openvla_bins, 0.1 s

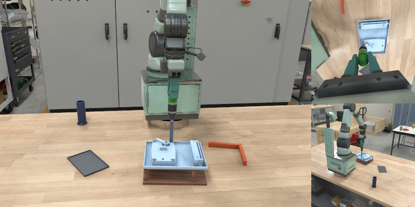R 59 -35 969, -2 93 35, 12 35 -93, 31. Camera 573, 1 -94 -35

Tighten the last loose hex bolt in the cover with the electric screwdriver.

128 128 128 128 128 128 1
